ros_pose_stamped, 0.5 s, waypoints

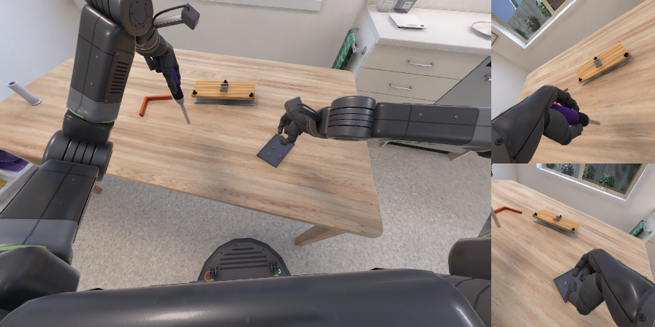R 438 -129 172, 5 38 -93, 100 -8 2, 1, tips 17 35 106, 18 59 107, 7 43 74, -10 40 66, -21 39 60. L 564 172 276, -4 3 -100, -99 -12 4, 23, tips 16 -26 123, 24 -63 125, 7 -64 125, -10 -43 56, -22 -42 51. Base. Head -3 53. Camera 109 -4 557, 53 -4 -85, -6 -100 1
right_pose: {position: {x: 0.4376, y: -0.1285, z: 0.1720}, orientation: {x: -0.721, y: -0.665, z: -0.147, w: 0.125}}
right_gripper: {position: 0.0007}
right_thumb: {thumb_x: 0.0174, thumb_y: 0.0353, thumb_z: 0.1062}
right_index: {index_x: 0.0183, index_y: 0.0587, index_z: 0.1073}
right_middle: {middle_x: 0.0066, middle_y: 0.0433, middle_z: 0.0740}
right_ring: {ring_x: -0.0099, ring_y: 0.0403, ring_z: 0.0659}
right_little: {little_x: -0.0208, little_y: 0.0392, little_z: 0.0595}
left_pose: {position: {x: 0.5638, y: 0.1722, z: 0.2758}, orientation: {x: 0.747, y: -0.664, z: -0.028, w: 0.002}}
left_gripper: {position: 0.0229}
left_thumb: {thumb_x: 0.0156, thumb_y: -0.0259, thumb_z: 0.1235}
left_index: {index_x: 0.0237, index_y: -0.0635, index_z: 0.1250}
left_middle: {middle_x: 0.0069, middle_y: -0.0642, middle_z: 0.1253}
left_ring: {ring_x: -0.0102, ring_y: -0.0431, ring_z: 0.0562}
left_little: {little_x: -0.0220, little_y: -0.0418, little_z: 0.0506}
base: {forward: 0.0000, left: 0.0000, turn_left: 0.000}
head: {pan: -0.059, tilt: 0.922}

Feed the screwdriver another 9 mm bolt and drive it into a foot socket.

right_pose: {position: {x: 0.4374, y: -0.1274, z: 0.1723}, orientation: {x: -0.722, y: -0.665, z: -0.147, w: 0.125}}
right_thumb: {thumb_x: 0.0175, thumb_y: 0.0352, thumb_z: 0.1062}
right_index: {index_x: 0.0183, index_y: 0.0588, index_z: 0.1073}
right_middle: {middle_x: 0.0066, middle_y: 0.0433, middle_z: 0.0741}
right_ring: {ring_x: -0.0099, ring_y: 0.0403, ring_z: 0.0660}
right_little: {little_x: -0.0207, little_y: 0.0392, little_z: 0.0596}
left_pose: {position: {x: 0.5635, y: 0.1732, z: 0.2767}, orientation: {x: 0.747, y: -0.664, z: -0.028, w: 0.002}}
left_gripper: {position: 0.0077}
left_thumb: {thumb_x: 0.0166, thumb_y: -0.0499, thumb_z: 0.1155}
left_index: {index_x: 0.0221, index_y: -0.0547, index_z: 0.1225}
left_middle: {middle_x: 0.0063, middle_y: -0.0531, middle_z: 0.1204}
left_ring: {ring_x: -0.0103, ring_y: -0.0433, ring_z: 0.0559}
left_little: {little_x: -0.0216, little_y: -0.0419, little_z: 0.0506}
base: {forward: 0.0517, left: 0.1069, turn_left: -0.029}
